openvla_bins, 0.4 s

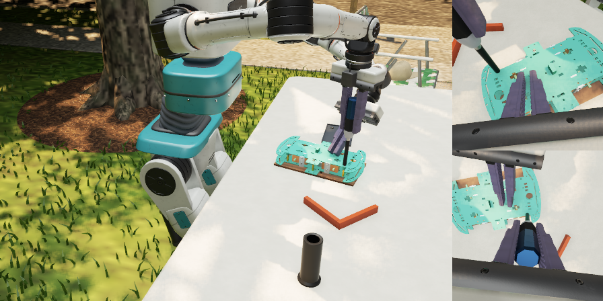R 332 -65 1156, 2 88 47, 66 34 -67, 28. L 317 -1 1260, -52 85 -8, -66 -34 67, 9. Base. Camera 658, -1 -88 -47

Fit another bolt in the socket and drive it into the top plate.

128 128 128 128 128 128 35 128 128 128 128 128 128 19 128 128 128
